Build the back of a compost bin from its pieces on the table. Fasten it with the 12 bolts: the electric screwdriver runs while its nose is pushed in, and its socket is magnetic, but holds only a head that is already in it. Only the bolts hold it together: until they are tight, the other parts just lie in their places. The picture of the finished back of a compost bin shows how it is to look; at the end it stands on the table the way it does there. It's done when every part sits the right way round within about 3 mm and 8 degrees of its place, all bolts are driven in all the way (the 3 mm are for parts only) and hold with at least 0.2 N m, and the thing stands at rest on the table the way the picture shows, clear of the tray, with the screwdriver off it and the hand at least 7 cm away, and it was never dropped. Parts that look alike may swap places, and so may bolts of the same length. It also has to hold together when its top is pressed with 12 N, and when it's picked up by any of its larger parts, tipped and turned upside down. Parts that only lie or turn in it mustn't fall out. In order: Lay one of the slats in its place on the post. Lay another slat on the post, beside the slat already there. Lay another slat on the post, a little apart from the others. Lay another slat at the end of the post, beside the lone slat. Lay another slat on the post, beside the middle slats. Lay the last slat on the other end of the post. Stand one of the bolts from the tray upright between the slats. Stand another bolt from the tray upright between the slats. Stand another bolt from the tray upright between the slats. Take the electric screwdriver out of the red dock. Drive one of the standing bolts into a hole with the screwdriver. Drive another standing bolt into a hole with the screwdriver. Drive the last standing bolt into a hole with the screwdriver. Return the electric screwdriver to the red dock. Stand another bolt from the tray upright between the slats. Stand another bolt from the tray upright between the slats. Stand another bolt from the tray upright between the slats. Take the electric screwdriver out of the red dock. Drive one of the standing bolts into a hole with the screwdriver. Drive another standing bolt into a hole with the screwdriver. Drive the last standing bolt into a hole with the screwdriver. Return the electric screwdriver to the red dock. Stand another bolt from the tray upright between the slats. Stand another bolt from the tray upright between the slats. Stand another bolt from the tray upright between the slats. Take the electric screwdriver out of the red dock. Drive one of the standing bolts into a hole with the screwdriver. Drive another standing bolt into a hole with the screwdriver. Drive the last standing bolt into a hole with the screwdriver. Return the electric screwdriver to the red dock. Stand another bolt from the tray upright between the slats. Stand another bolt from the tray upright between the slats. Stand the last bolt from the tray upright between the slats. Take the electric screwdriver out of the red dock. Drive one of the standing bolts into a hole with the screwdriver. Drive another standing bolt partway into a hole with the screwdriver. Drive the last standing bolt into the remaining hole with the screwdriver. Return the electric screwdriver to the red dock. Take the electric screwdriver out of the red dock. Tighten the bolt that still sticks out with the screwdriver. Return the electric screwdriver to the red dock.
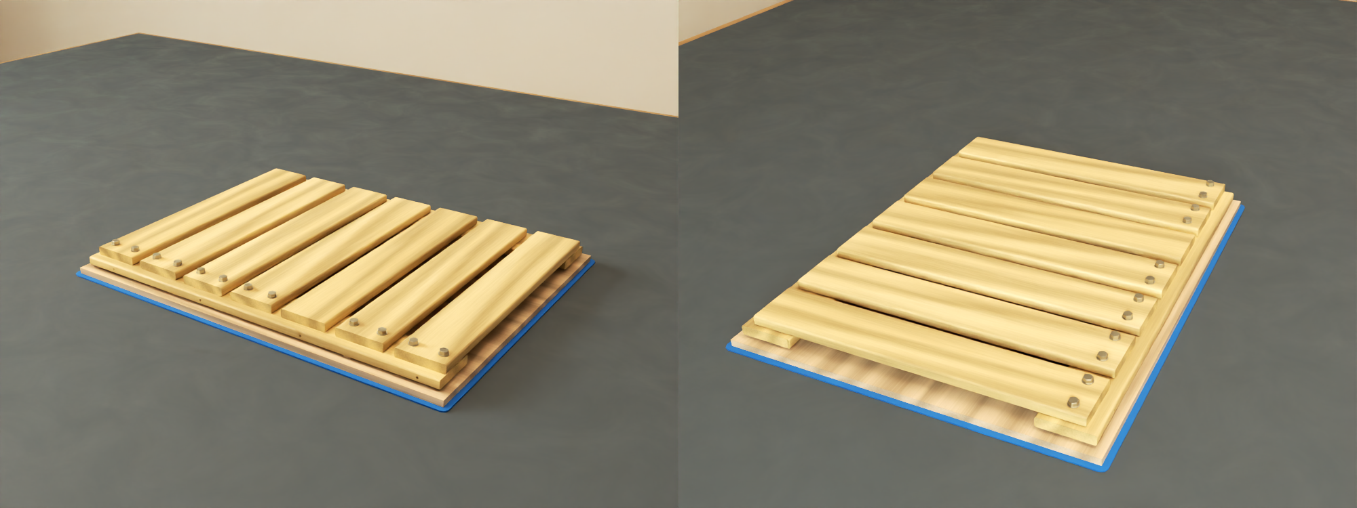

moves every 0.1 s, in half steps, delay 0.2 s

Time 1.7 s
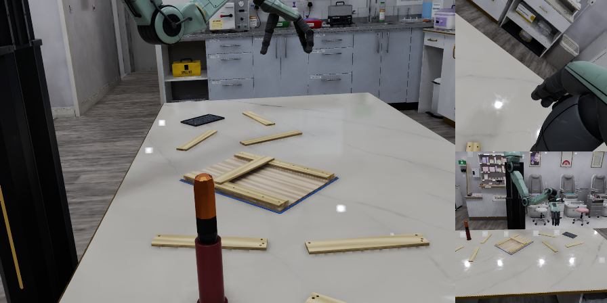C519 R541539621499600501600501502115t519487648i527625649m505626650r484626645e453514560

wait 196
Ri499500500m500494500r500499500
Ri496500500m500466495r500479501
Ri494500500m501437471r500444487
Ri494500499m502439450r502427452
Rm503464448r503448440
Rm502488468r503479453
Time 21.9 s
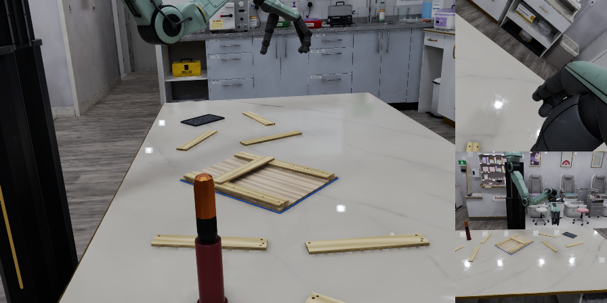C519 R541539621499600501600501502094t519487648i523625649m505575634r483585640e453514560

hold
Rm500499496r500499492
Rr500500495
hold
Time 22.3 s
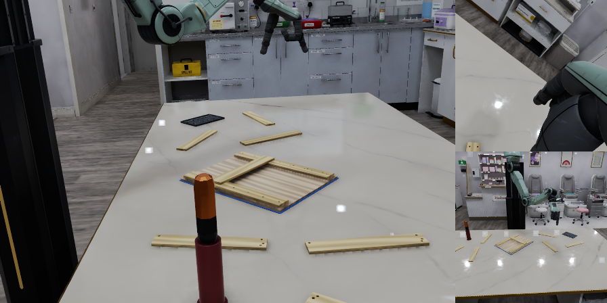C519 R541539621499600501600501502080t519487648i520620650m508552591r487548584e453514560

hold
R500504500
R500514500e500514500
R500526500e500530500
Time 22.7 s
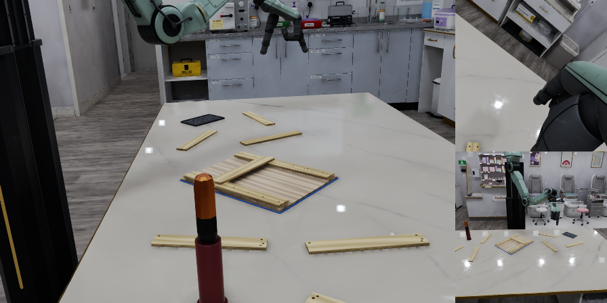C519 R541539621499600501600501502080t519487647i520620650m508552589r487548580e453514560

R500536500e500540500
R500546500e500548500
R500554500e500556500
R500560500e501564502
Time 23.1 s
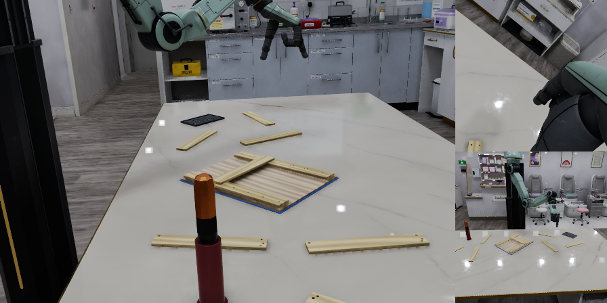C519 R541546621499600501600501502080t519487647i520620650m508552589r487548580e453522560

R500564500e502574503
R500568500e504584505
R500568500e506592505
R500566500e509598508
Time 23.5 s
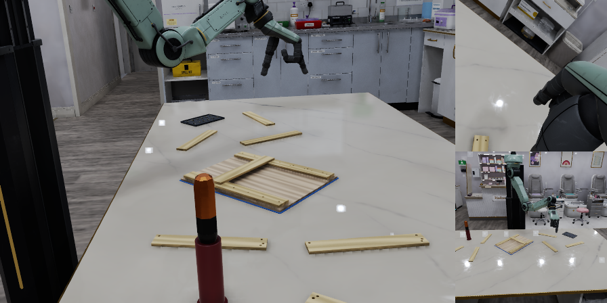C519 R541560621499600501600501502080t519487647i520620650m508552589r487548580e452533559

R500562500e511604512
R500556500e514606512
R500548500e515604513
R500538500e517598515
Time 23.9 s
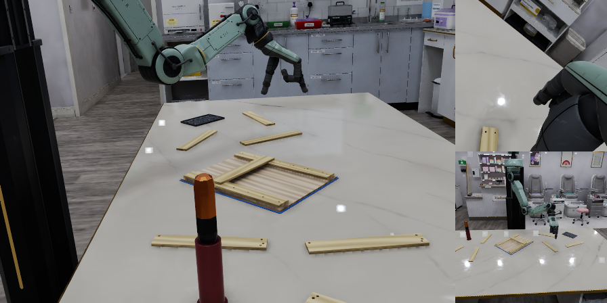C519 R541575621499600502600501502080t519487647i520620650m508552589r487548580e451544558

R500528500e518586517
R500516500e517572515
Re515554513
Re513536510
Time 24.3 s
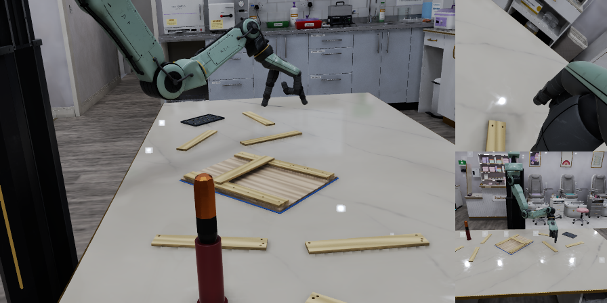C519 R541583621499600501600501502080t519487647i520620650m508552589r487548580e452553559

hold
hold
hold
hold
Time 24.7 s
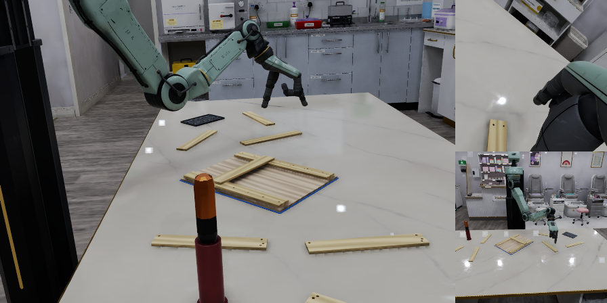C519 R541583621499600501600501502080t519487647i520620650m508552589r487548580e453558560

hold
Rt500502501i499499500
Rt500506501i499496500
Rt500509501i500493500
Rt500511501i500494499
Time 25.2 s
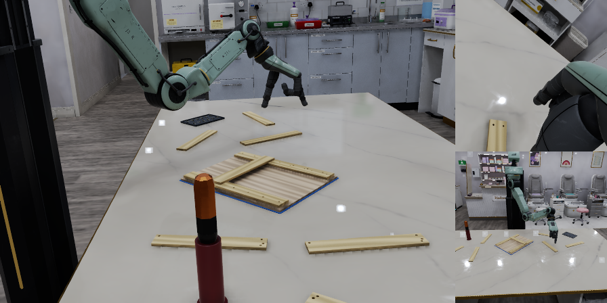C519 R541583621499600501600501502078t520488648i520617651m508552589r487548580e453558560

Rt500509500
Rt500506499i500496499
Rt500505498i500493499
Rt500507500i500491496
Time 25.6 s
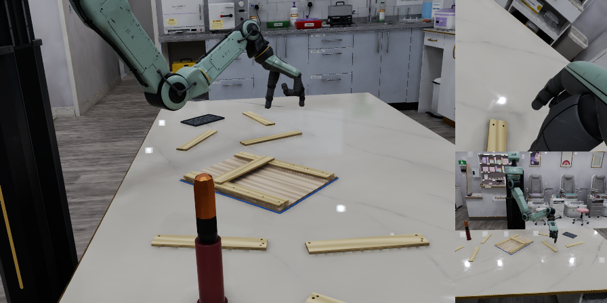C519 R541583621499600501600501502061t520501650i520609650m508552589r487548580e453558560

Rt500509500i500490490
Rt500509495i501490485
Rt501511488i501495491
Rt501510484i501496492
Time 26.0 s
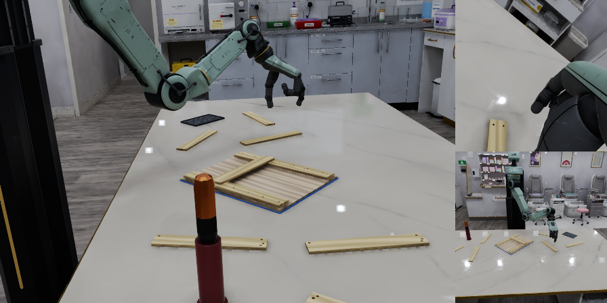C519 R541583621499600501600501502047t520509649i520597643m508552589r487548580e453558560

Ri501497494
Rt501504491
Rt500503499i500497499m500500499
Rt500507499i501493499m500500496r500500497
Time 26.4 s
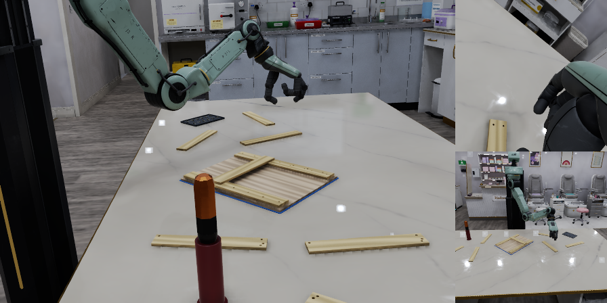C519 R541583621499600501600501502031t521521633i522590631m508552589r487548580e453558560

Rt501500498i500501500m500500501r500501500
Rt501499497m500500502r500500501
hold
hold
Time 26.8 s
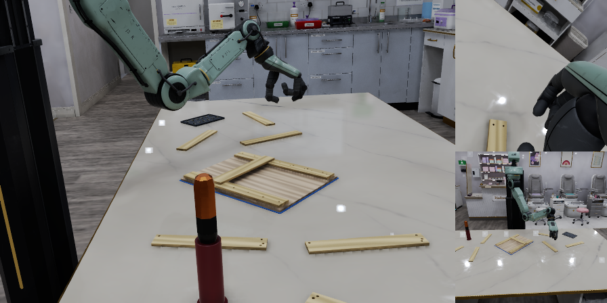C519 R541583621499600501600501502026t522525630i522587630m508552588r487548578e453558560

hold
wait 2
R500500500500502500500
R500504500500508500500
R497508500500516500500
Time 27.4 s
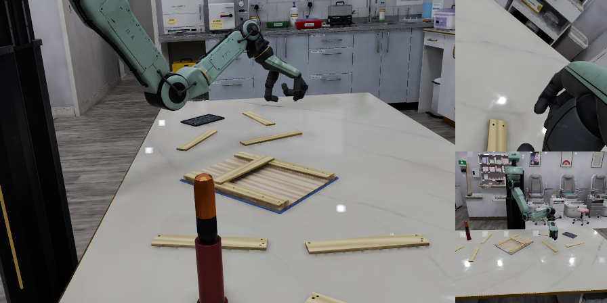C519 R541583621499600501600501501030t522523629i522590630m508552590r487548580e453558560

R496514498500524500500
R494516499500528500500
R494518502500532500500
R493518500500534500500
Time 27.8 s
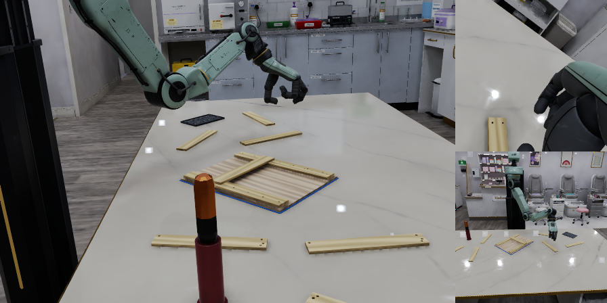C519 R541586621499600502599501484030t522523629i522590630m508553590r487548580e453557562

R493518500499532498500
R493518500499532498500
R494518499498534501500
R494518499498534501500
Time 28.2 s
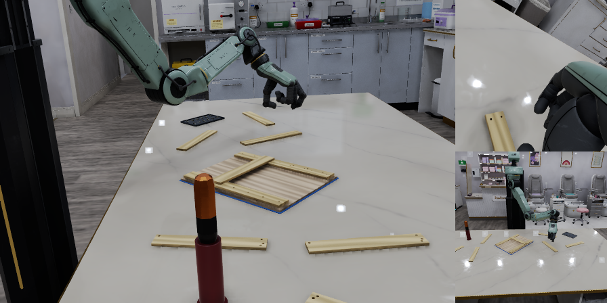C519 R539590621500600502591501459030t522523629i522590630m508553590r487548580e453555567

R494518502500532500500
R494520499500532500500
R494520499500534500500
R494520499500534500500
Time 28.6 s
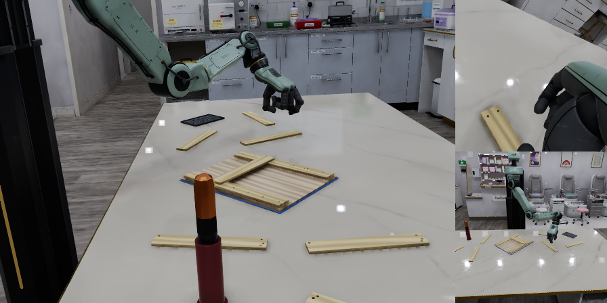C519 R538594621500600502578501437030t522523629i522590630m508553590r487548580e455551571

R494518499500532500500
R494518499498532501500
R496516501498532501500
R496514501500528500500
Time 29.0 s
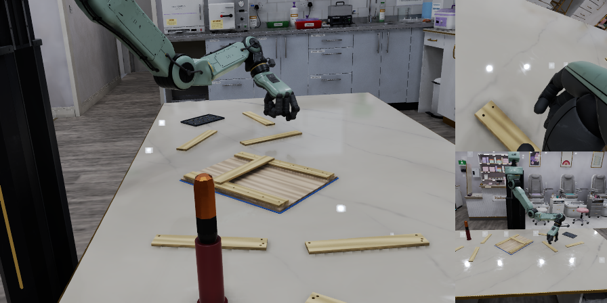C519 R537599621501600501559501419030t522523629i522590630m508553590r487548580e459545577

R496510501501520502500
R497506500501512502500
hold
hold
